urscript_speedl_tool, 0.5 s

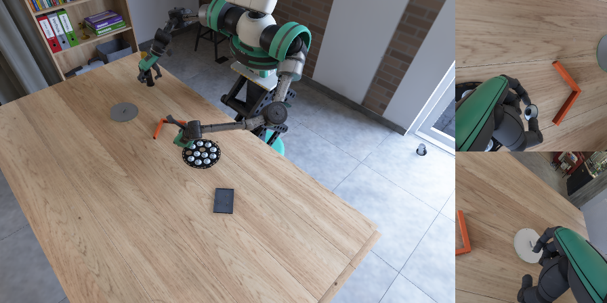R -364 842 1190, 0 100 -1, -83 -1 -55, 25, tips 17 19 107, 16 75 107, 7 44 74, -10 40 66, -22 39 60. L -195 930 936, -6 39 92, 53 -77 36, 13, tips 17 -28 106, 18 -67 108, 6 -45 65, -10 -42 57, -21 -41 52. Base. Camera 1774, 1 75 66, 100 -1 0

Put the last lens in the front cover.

speedl(in_tool([0.000, 0.000, 0.000, 0.00, 0.00, 0.00]), a=5) # right
rq_move(187) # right
set_thumb([0.000, 0.000, 0.000]) # right
set_index([0.000, 0.000, 0.000]) # right
set_middle([0.000, 0.000, 0.000]) # right
set_ring([0.000, 0.000, 0.000]) # right
set_little([0.000, 0.000, 0.000]) # right
speedl(in_tool([-0.031, -0.021, -0.024, 0.38, -0.52, 0.32]), a=5) # left
rq_move(255) # left
set_thumb([0.000, 0.000, 0.000]) # left
set_index([0.000, 0.000, 0.000]) # left
set_middle([0.000, 0.000, 0.000]) # left
set_ring([0.000, 0.000, 0.000]) # left
set_little([0.000, 0.000, 0.000]) # left
set_base([0.000, 0.000, 0.000])
